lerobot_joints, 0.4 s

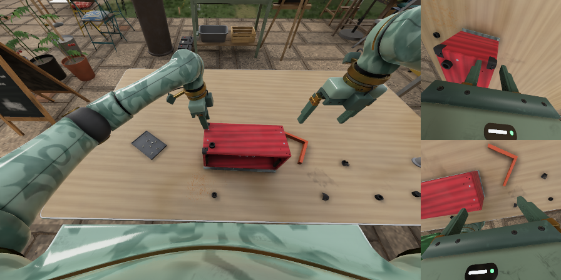R joints 101 69 -87 117 133 -117 87, 421 -331 271, 0 0 -100, 0 -100 0, 110. L joints 72 14 -65 83 112 -117 8, 496 17 170, -9 -21 -97, 99 -6 -8, 41. Torso joints 323. Base. Head 0 57. Camera 142 0 585, 54 0 -84, 0 -100 0
{"right_j1.pos": 100.7, "right_j2.pos": 69.1, "right_j3.pos": -86.6, "right_j4.pos": 116.5, "right_j5.pos": 133.1, "right_j6.pos": -117.1, "right_j7.pos": 86.8, "right_grip.pos": 100, "left_j1.pos": 71.9, "left_j2.pos": 14.5, "left_j3.pos": -65.1, "left_j4.pos": 83.3, "left_j5.pos": 112.4, "left_j6.pos": -116.7, "left_j7.pos": 7.9, "left_grip.pos": 37, "t1.pos": 323.1, "forward.pos": 0.0, "left.pos": 0.0, "turn_left.pos": 0.0, "pan.pos": 0.0, "tilt.pos": 57.1}

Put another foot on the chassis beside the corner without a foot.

{"right_j1.pos": 100.7, "right_j2.pos": 69.1, "right_j3.pos": -86.6, "right_j4.pos": 116.5, "right_j5.pos": 133.1, "right_j6.pos": -117.1, "right_j7.pos": 86.8, "right_grip.pos": 100, "left_j1.pos": 75.1, "left_j2.pos": 15.3, "left_j3.pos": -65.4, "left_j4.pos": 84.1, "left_j5.pos": 116.7, "left_j6.pos": -118.6, "left_j7.pos": 10.1, "left_grip.pos": 54, "t1.pos": 323.1, "forward.pos": 0.2, "left.pos": -0.2, "turn_left.pos": 0.0, "pan.pos": 0.1, "tilt.pos": 57.1}
